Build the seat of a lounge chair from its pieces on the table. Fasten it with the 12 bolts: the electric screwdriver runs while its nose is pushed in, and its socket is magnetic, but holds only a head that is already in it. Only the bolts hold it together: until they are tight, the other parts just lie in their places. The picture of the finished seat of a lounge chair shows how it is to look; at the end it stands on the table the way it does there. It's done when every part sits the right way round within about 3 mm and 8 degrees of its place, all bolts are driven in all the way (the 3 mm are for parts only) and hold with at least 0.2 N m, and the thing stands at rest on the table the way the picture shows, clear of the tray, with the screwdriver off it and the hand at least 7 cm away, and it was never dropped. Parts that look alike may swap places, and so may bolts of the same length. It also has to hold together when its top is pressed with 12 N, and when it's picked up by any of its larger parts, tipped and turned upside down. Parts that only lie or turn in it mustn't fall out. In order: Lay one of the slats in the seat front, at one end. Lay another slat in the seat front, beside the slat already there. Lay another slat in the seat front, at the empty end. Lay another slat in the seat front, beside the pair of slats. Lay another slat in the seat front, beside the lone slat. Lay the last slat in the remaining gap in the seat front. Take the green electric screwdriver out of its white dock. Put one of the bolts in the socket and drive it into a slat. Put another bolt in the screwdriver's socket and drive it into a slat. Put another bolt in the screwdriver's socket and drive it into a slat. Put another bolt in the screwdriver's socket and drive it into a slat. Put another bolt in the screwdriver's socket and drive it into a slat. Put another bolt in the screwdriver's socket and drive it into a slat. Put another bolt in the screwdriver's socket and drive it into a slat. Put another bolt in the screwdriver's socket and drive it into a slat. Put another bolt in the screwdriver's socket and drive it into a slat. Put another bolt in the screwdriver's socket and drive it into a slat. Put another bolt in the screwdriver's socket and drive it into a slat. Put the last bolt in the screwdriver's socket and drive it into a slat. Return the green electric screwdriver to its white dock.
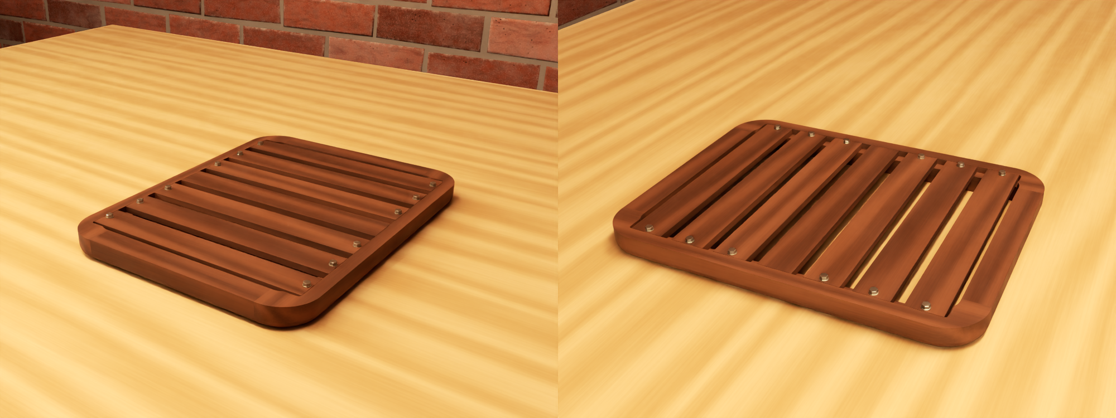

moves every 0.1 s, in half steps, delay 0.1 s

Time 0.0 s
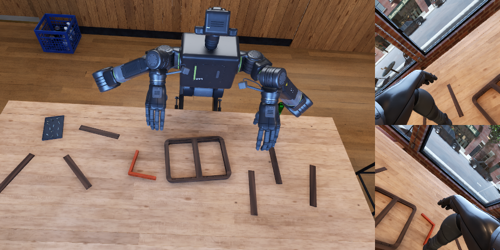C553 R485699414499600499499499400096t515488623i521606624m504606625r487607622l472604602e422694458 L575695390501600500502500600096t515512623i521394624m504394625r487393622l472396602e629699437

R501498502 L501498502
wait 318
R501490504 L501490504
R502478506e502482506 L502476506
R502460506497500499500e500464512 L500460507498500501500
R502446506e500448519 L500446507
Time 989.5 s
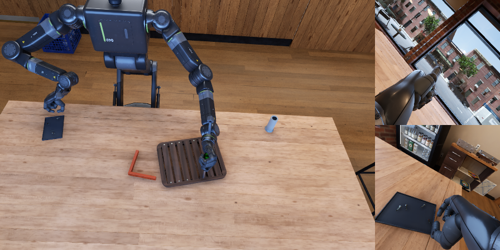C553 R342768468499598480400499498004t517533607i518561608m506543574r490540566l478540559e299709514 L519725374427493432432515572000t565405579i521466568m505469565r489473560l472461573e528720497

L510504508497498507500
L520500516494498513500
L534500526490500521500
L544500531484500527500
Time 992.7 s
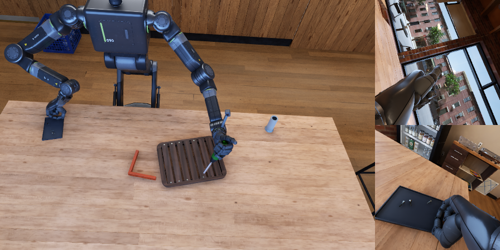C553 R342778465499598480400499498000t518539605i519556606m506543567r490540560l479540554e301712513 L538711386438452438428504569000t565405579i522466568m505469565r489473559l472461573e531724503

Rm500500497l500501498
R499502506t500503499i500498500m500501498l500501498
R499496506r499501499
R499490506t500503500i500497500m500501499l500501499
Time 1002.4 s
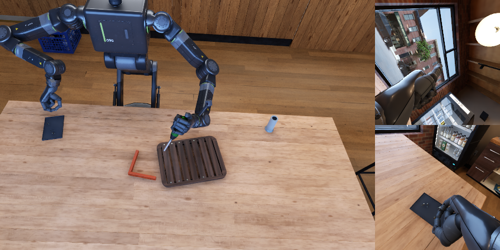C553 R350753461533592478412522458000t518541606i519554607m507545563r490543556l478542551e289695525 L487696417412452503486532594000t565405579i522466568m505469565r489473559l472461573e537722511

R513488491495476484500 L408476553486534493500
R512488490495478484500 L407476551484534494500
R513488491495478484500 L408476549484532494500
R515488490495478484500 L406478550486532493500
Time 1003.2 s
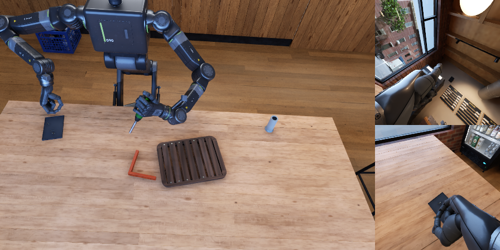C553 R356749458557581486435534432000t518541606i519554607m507545563r490543556l478542551e286689534 L452689439422464550530549582000t565405579i522466567m505469565r489473559l472461573e530721500

R513488491496478486500 L412472548486532493500
R513488491496480486500 L411472551484532494500
R513490491496482486500 L409474555484534494500
R512492490497482488500 L409474555484534494500
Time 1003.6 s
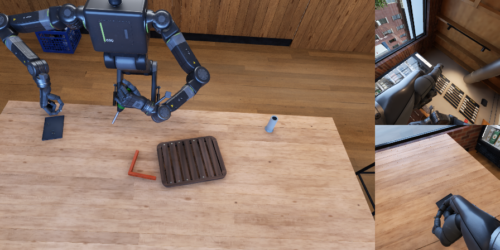C553 R359747456566575493449538423000t518541606i519553607m507545563r490543556l478542551e286687535 L435685450434473570549555567000t565405579i522466567m505469565r489473559l472461573e522720491

R511492491495482489500 L412474555486532493500
R513490491495482489500t500506497i501496499 L412476555484532494500
R512490492495482489500 L410474556484532494500
R498500504502506503500 L529504486506490501500
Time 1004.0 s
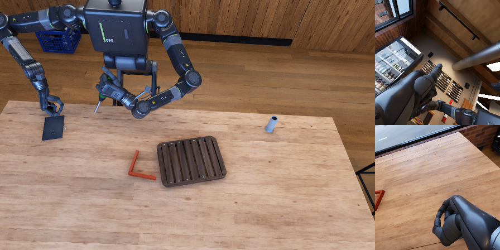C553 R361745454572569500462539416000t518542606i520552607m507545563r490543556l478542551e286687535 L418681461451482586565559549000t565405579i522466567m505469565r489473559l472461573e510717481

Rt500505497i500495498
hold
Rt501506497
hold
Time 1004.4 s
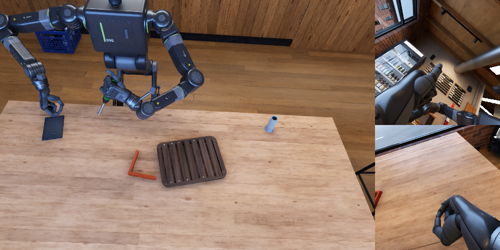C553 R361746455569572497456539419000t518542606i519552607m507545563r490543556l478542551e286687535 L426683456443477579558556558000t565405579i522466567m505469564r489473559l472461573e517718486

L498498501497500499500
R501498502i501495497
hold
L504496502
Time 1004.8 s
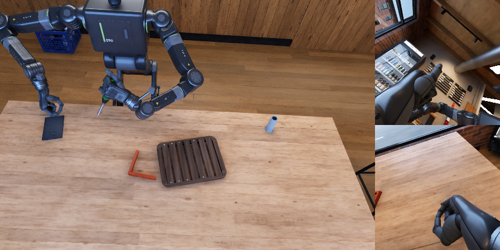C553 R360746455570572497456539419000t518542606i519552607m507545563r490543556l478542551e286687535 L425683456443478579559556558000t565405579i522466567m505469564r489473559l472461573e517718486

L504496502498500501500
L501496502
hold
hold
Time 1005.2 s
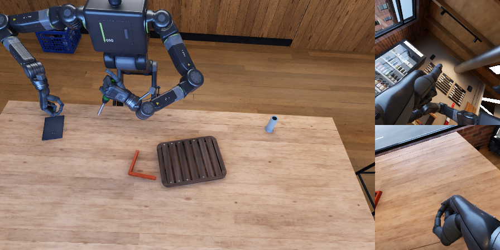C553 R360746455570572497456539419000t518542606i519552607m507545563r490543556l478542551e286687535 L425683456443477579558557558000t565405579i522466567m505469564r489473559l472461573e516718486

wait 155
L508492502497498499500
L519478500499496498500
L538472496502492496500
L564480492506486494500
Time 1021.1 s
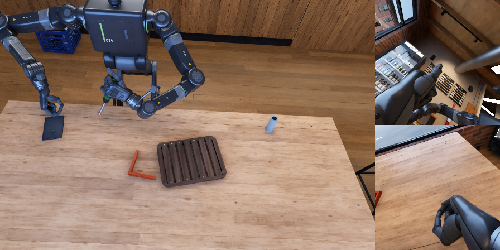C553 R360746455570572497456539419000t518542606i519552607m507545563r490543556l478542551e286687535 L428680455441478578558556560000t565405579i522466567m505469564r489473559l472461573e520717487

L584490490508482490500
L592496487508480490500
L589502490508480490500
L584508490508482490500
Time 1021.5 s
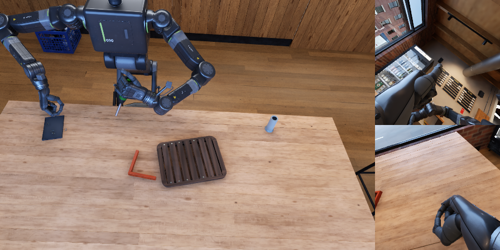C553 R360746455570572497456539419000t518542606i519552607m507545563r490543556l478542551e286687535 L444679452430477568552548570000t565405579i522466567m505469564r489473559l472461573e534712496

L567518492506486491500
L538530499502492496500
L511532502
L501520504
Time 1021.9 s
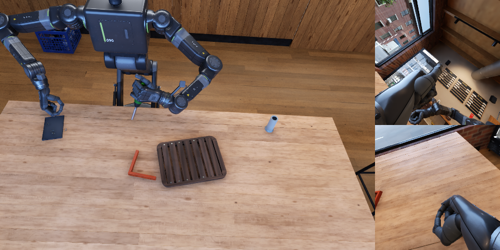C553 R360746455570572497456539419000t518542606i519552607m507545563r490543556l478542551e286687535 L453685451424478562549544576000t565405579i522466567m505469564r489473559l472461573e540711503

hold
L499498503
hold
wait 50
R500500500497492502500t501504497i501496498m500500501r500500501l500500501
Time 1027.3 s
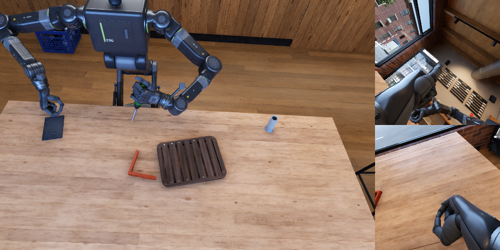C553 R360746455570572497456539419000t518542606i519552607m507545563r490543556l478542551e286687535 L453685451425478562549544575000t565405579i522466567m505469564r489473559l472461573e539711503

R496506498492480505500t500499498i500501499m500498504r500498503
R497512495489466509500t500493500i499507500m500498507r500498506l501498504
R496516493486456512500t500491501i499508501m500500507l501497507
R498516489484450513500t500493501i499506501m500500506
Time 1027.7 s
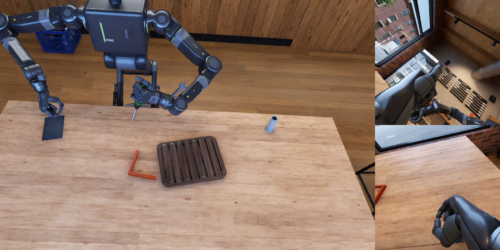C553 R360748455566575504468533411000t518538606i519556607m507543568r490540560l479540554e286688534 L453685451425478562549544575000t565405579i522466567m505469564r489473559l472461573e539711503

R498516489484448513500m500500505r500500502
R500516488483448514500m500500502r500500502l500500502
R500518488483448514500m500501502r500500502
R500518488483448514500r500500502
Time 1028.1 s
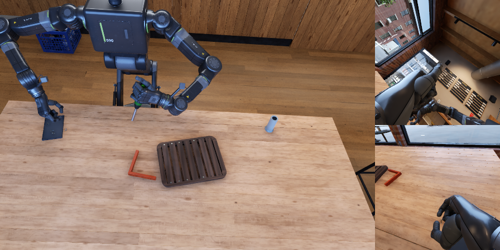C553 R358753453554582518503520402004t518533606i518561608m507543573r490540564l479539559e288691530 L453685451425478562549544575000t565405579i522466567m505469564r489473559l472461573e539711503

R498518489483448514500r500500502
R499516491483448514500
R500516493483448514500
R500516493483448514500
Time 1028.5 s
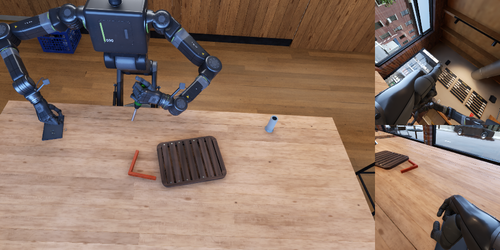C553 R357757451538589525536511407004t518533607i518561608m507544574r490540566l479539560e290695524 L453685451425478562549544575000t565405579i522466567m505469564r489473559l472461573e539711503

R499516491483448514500
R497518492484448513500e515514469
R498518494484448513500
R498520494483448514500
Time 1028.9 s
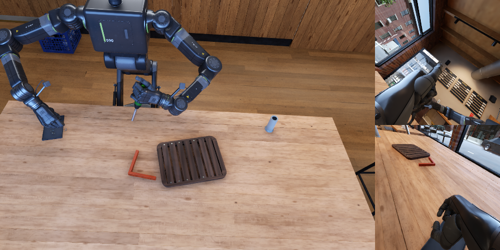C553 R355761450521594526565506424004t518533607i518561608m507544574r490540566l479539560e293698518 L453685451425478562549544575000t565405579i522466567m505469564r489473559l472461573e539711503

R500520493483448514500
R498518494486458512500
R499518498491474508500
R498516501495488503500
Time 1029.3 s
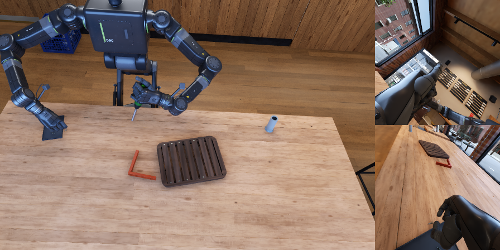C553 R354766448507598521583506445004t518533607i518561608m507544574r490540566l479539560e296701514 L453686451425478562549544575000t565405579i522466567m505469564r489473559l472461573e539711503

R499512503498492501500
R501508502
R501506502498496501500
R501504502
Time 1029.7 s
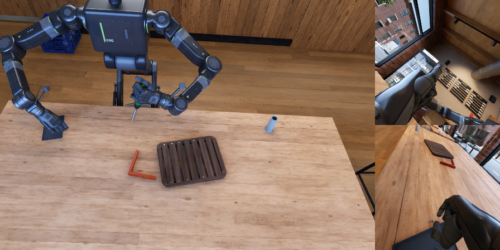C553 R354768448506598521585506448004t518533607i518561608m507544574r490540566l479539560e296702513 L453685451425478562549544575000t565405579i522466567m505469564r489473559l472461573e539711503

hold
L499496503
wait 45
R499502503
R504524507
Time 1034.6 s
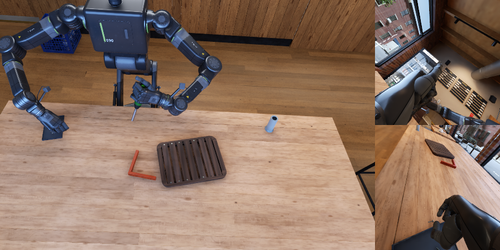C553 R354768448505598520586506449004t518533607i518561608m507544574r490540566l479539560e297703513 L453685451425478562549544575000t565405579i522466567m505469564r489473559l472461573e539711503

R509548511501502502500
R507550510
R502532503
R501518502
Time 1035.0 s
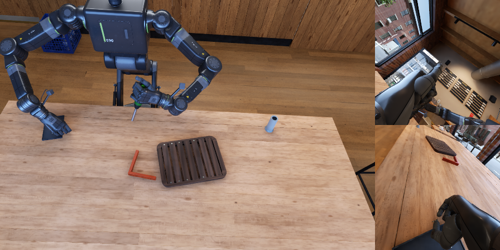C553 R355776449505598521585507448004t518533607i518561608m507544574r490540566l479539560e298705513 L453685451425478562549544575000t565405579i522466567m505469564r489473559l472461573e539711503

R501514502
hold
Rt498501501i500498500
R497510502t499500501i500499499
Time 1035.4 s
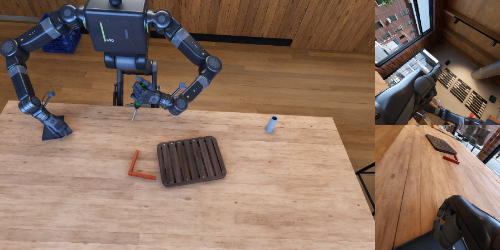C553 R356778449504598520585507448002t519534605i518560608m507544574r490540566l479539560e298707512 L453685452425478562549544575000t565405579i522466567m505469564r489473559l472461573e539711503

Rt499502500i501497498m500500498r500500499l500500498
Rt499505499i501495497m500500497r500500497l501500497
R499510503i501495498m500500497
Rm500500497r500500497l501501497
Ri500498500m500500497r500500497
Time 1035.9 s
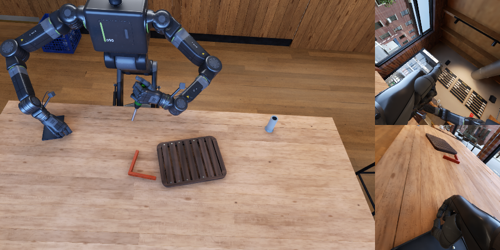C553 R355778449504598520585507448000t519538603i519556606m507544571r490540563l479539557e299707512 L453685452425478562549544575000t565405579i522466567m505469564r489473559l472461573e539711503

Rt499501501m500500497r500500497l500500498
Rt499502501i500497499m500500497r500500497l500500498
R503506498t499500502i500499500m500500497r500501498
R509506492l500501499
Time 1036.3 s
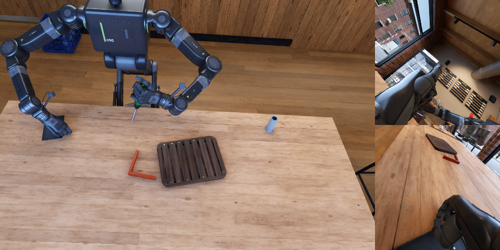C553 R356778449505598520585507448000t519538603i519556606m507544567r490540559l479540554e299707512 L453685452425478562549544575000t565405579i522466567m505469564r489473559l472461573e539711503

R513506487e511502483
R513506487t499502501i500498500
R508506490t499504499
Rt499505498i500498499r499501499
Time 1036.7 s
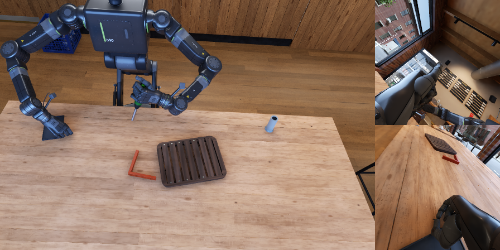C553 R358778447505598520585507448000t519537605i519554606m507544566r490541559l479540553e300707510 L453685452425478562549544575000t565405579i522466567m505469564r489473559l472461573e539711503

Rm500501499l500501499
Rt499506498i500498499m500501498r500501498
R500500500t500506498r500501498l500501498
R500496500m500500498
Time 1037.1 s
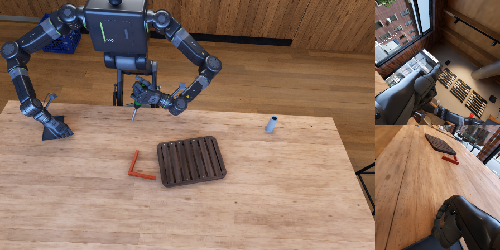C553 R358778446505598520585506448000t519538605i519554606m507545564r490542557l479541552e300707509 L453685452425478562549544575000t565405579i522466567m505469564r489473559l472461573e539711503

R500488500500494500500
R500482500500488500500i501496498
R504484499499478498500t499503499
R507490500499470496500i501496499
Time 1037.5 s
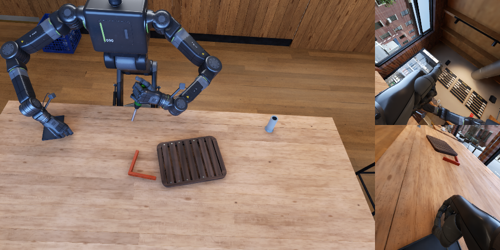C553 R358777446504598520587507451000t519541604i519554606m507545563r490543556l478542551e300707509 L453686451425478562549544575000t565405579i522466567m505469564r489473559l472461573e539711503

R509496499499464496500t500504498
R508498497499464496500i500496498
R508498497499462496500t500505498i500496498
R508496497499462496500t501505498
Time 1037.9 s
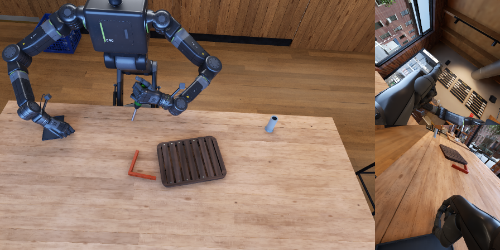C553 R359776445502598521597503475000t518540605i519553607m507545563r490543556l478542551e305709503 L453685451425478562549544575000t565405579i522466567m505469564r489473559l472461573e539711503

R508496497498462497500
R509496496498464497500r500501499
R508498497499464496500
R508500497501464497500t501505497
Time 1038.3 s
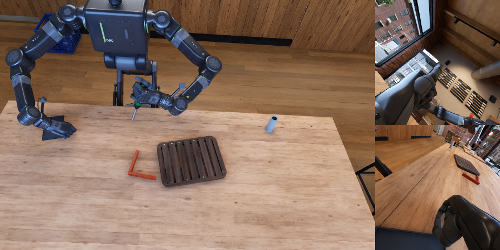C553 R360776444499598520600501500000t518541605i519553607m507545563r490543556l478542551e311711497 L453685451425478562549544575000t565405579i522466567m505469564r489473559l472461573e539711503

R506506498501474497500e524500475
R504508499500488500500
R501506502
hold
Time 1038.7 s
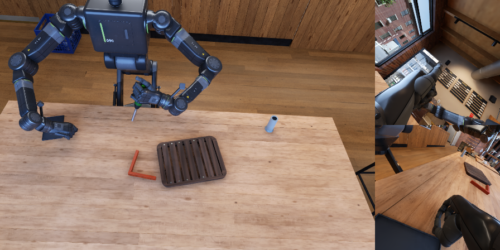C553 R361777443498598520599499515000t518541605i519553607m507545563r490543556l478542551e314711494 L453686451425478562549544575000t565405579i522466567m505469564r489473559l472461573e539711503

hold
hold
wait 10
Rt501504498i501497499
Rt500501500i500499500
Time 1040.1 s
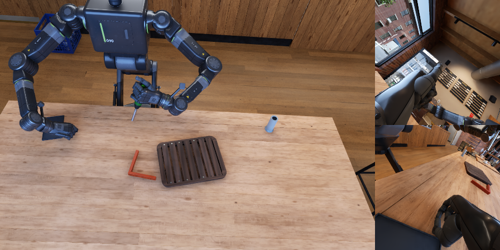C553 R361777443498598520599499515000t518541605i519553607m507545563r490543556l478542551e314711494 L453685451425478562549544575000t565405579i522466567m505469564r489473559l472461573e539711503

Rt500499500i500501500
Rt500498500i500502500
Rt500497500i500503500
Rt500494500i499506500m500499504r500499502l500499501
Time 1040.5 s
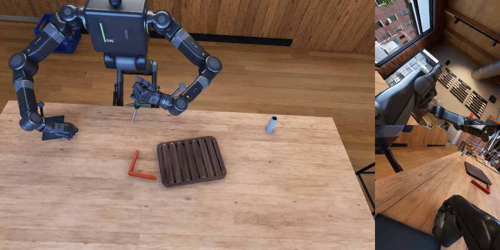C553 R361777443498598520599499515000t518539606i519555608m507545563r490543556l478542551e314711494 L453685451425478562549544575000t565405579i522466567m505469564r489473559l472461573e539711503

Rm500499506r500498506l501498505
Rm500500506r500499504l500499504
Rt500498501m499500506r500497504l500499503
R500490500m499500505r500498504l500500502
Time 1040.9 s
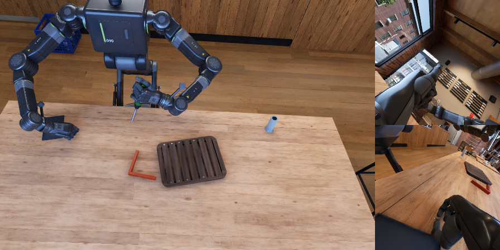C553 R361777443498598520599499515003t518534606i518560608m507544569r490542561l478540555e314711494 L453685451425478562549544575000t565405579i522466567m505469564r489473559l472461573e539711503

R501480497m500499503
R501466494m500500502l500500502
R502458496r500500502
R501458497l500500502
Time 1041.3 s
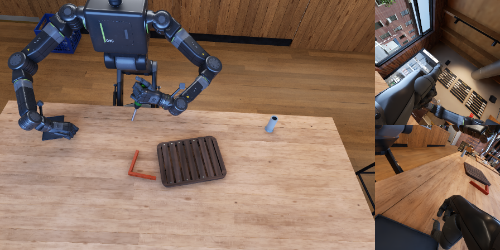C553 R361773442498598520599499515004t518533606i518561608m506543573r490540564l478540557e314709493 L453685451425478562549544575000t565405579i522466567m505469564r489473559l472461573e539711503

R501464497r500501501l501499502
R500478500
Rm500500501
hold
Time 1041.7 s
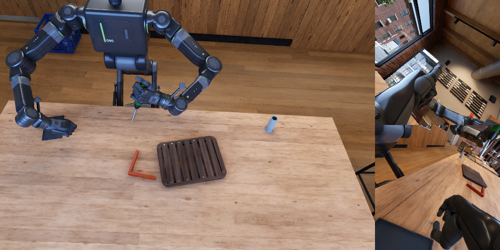C553 R361768441498598520599499515004t518533606i518561608m506543574r490540566l479539559e313707493 L453685451425478562549544575000t565405579i522466567m505469564r489473559l472461573e539711503

R501498502499498498500
hold
hold
hold
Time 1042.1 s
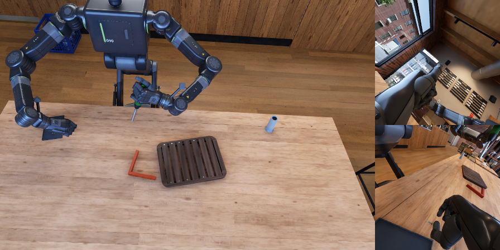C553 R361768441498598519599499516004t518533606i518561608m506543574r490540566l479539559e313707493 L453685451425478562549544575000t565405579i522466567m505469564r489473559l472461573e539711503

hold
hold
hold
hold
R498498501
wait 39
R499492503500508500500
R499484503500520500500
R498484504500536500500
R496490505500548500500
